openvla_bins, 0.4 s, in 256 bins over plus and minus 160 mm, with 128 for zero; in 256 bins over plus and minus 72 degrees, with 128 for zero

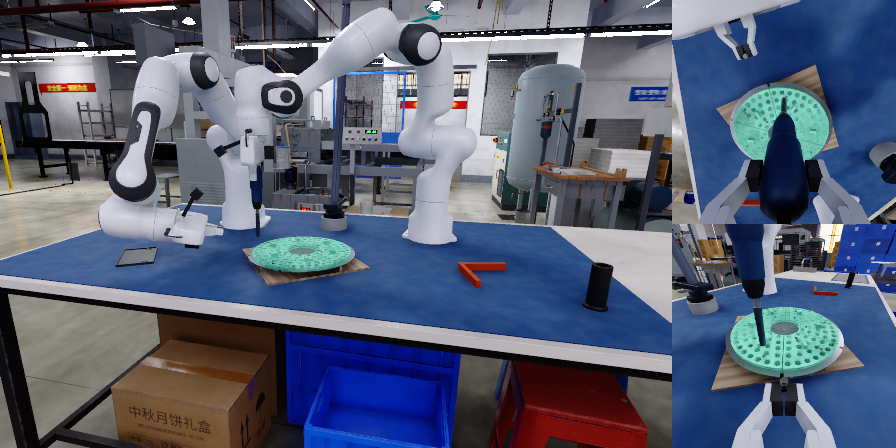R -320 18 1046, 95 11 29, 26 24 -94, 2. L -226 -137 1073, -1 97 24, -3 -24 97, 36. Camera 380, 1 -97 -24

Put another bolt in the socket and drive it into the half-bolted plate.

128 128 128 128 128 128 0 94 87 90 128 128 128 85
